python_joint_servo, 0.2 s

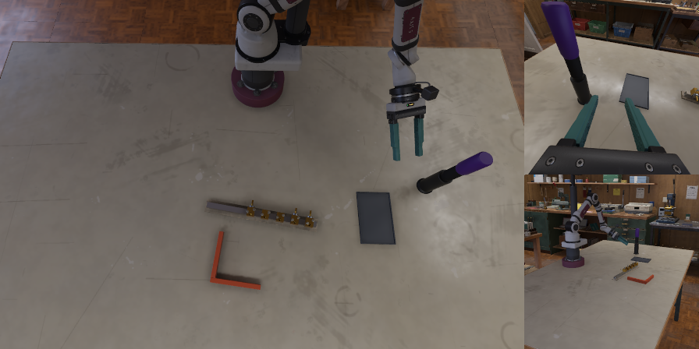R joints -76 42 115 -117 58 -40, 286 398 114, 82 20 -54, 22 -98 -3, 50. Camera 559 9 781, -30 1 -95, -1 100 1
arm.servo_j([-1.330, 0.740, 2.005, -2.039, 1.018, -0.701])
arm.gripper.move(0.050)

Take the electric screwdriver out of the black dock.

arm.servo_j([-1.322, 0.758, 1.989, -2.256, 0.965, -0.661])
